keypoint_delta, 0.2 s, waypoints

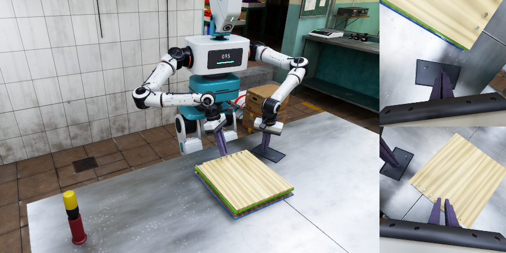R 169 708 1076, 31 93 -19, -51 0 -86, 12. L 393 765 1197, 6 99 15, -90 -1 43, 2. Base. Camera 1555, 1 47 88, 100 -2 0

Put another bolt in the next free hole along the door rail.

R519484499499502518510502513 L503478498471500491478504485 B500500500
